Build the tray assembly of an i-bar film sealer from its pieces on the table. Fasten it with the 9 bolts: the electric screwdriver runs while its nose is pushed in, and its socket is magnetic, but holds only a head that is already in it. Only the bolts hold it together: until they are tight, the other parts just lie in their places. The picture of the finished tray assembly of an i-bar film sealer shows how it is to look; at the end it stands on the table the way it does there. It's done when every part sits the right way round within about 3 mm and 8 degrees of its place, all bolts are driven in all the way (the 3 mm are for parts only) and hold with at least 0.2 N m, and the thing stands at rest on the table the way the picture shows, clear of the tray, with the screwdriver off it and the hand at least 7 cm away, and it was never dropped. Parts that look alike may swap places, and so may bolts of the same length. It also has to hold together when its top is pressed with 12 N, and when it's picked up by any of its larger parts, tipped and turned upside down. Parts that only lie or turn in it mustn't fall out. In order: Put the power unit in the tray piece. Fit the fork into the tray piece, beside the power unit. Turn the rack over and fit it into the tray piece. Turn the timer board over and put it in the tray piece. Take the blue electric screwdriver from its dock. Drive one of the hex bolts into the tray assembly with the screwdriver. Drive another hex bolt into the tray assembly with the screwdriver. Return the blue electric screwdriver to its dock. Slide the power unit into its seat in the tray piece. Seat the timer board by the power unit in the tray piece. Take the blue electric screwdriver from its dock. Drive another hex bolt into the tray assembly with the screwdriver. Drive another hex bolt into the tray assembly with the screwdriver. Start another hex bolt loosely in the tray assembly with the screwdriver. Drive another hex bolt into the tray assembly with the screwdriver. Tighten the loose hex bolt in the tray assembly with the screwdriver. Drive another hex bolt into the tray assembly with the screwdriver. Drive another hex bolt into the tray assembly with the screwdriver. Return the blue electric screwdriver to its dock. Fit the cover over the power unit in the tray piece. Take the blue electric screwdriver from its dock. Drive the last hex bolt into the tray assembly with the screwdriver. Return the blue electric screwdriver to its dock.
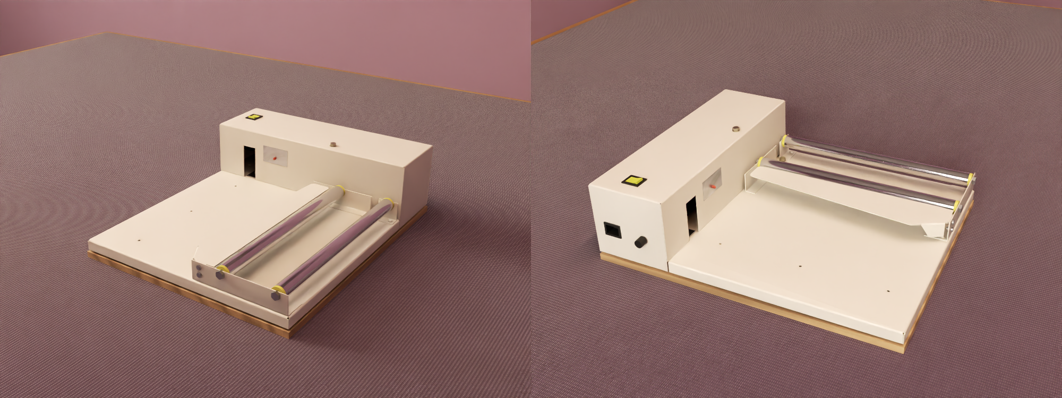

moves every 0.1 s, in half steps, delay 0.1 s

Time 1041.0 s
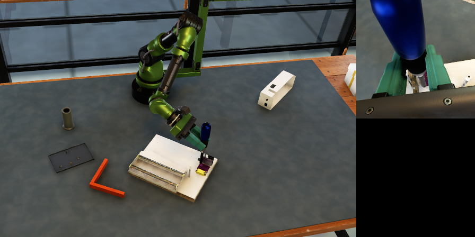C542 R548778520579546459454500411030e528697592

R502500502
hold
R498500502
R498500500
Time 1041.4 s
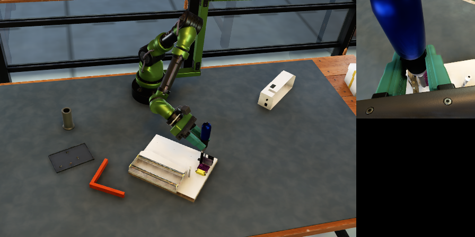C542 R548778520579546459454499411030e529697592

R501500496
R502500498
R504500503
R501500504
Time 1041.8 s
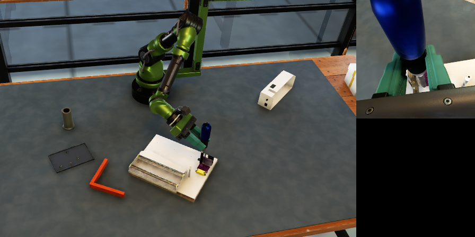C542 R548778520579546459454500411030e529697593

R497500504
R496502499
R499502494
R501502496
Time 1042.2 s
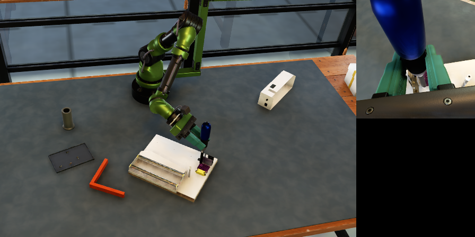C542 R548778520579546459454500411030e528697592

R502500498
R502500502
R500502502
hold
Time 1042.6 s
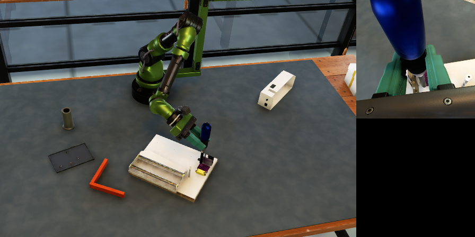C542 R548778520579546459454500411030e528697592

R498502500
hold
R500504500
hold
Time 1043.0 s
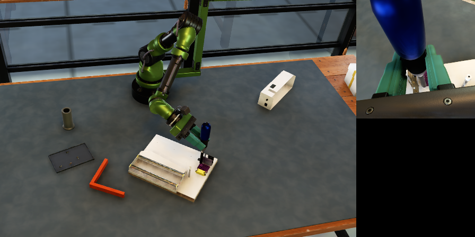C542 R548778520579546459454500411030e528697592

hold
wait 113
R500504500
R500508500
hold
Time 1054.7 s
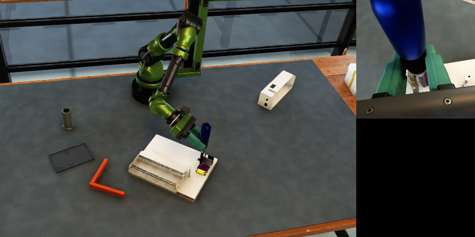C542 R548778520579546459454500411030e528697592

R498506502
hold
hold
hold
